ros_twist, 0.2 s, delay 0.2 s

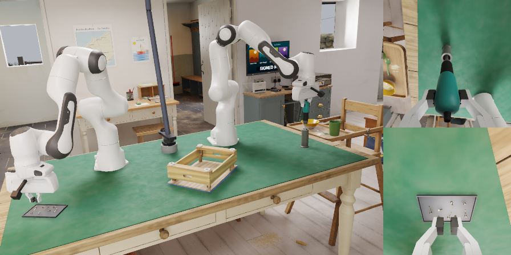R 448 -718 81, 0 0 -100, -53 -85 0, 10. L 383 699 255, 0 0 -100, 20 -98 0, 35. Camera 1746 -580 650, -89 37 -27, 40 91 -6

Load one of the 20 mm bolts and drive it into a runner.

right_twist: {linear: {x: 0.000, y: 0.000, z: 0.000}, angular: {x: 0.00, y: 0.00, z: 0.00}}
right_gripper: {position: 0.010}
left_twist: {linear: {x: 0.003, y: -0.038, z: 0.218}, angular: {x: 0.00, y: 0.00, z: 0.00}}
left_gripper: {position: 0.025}
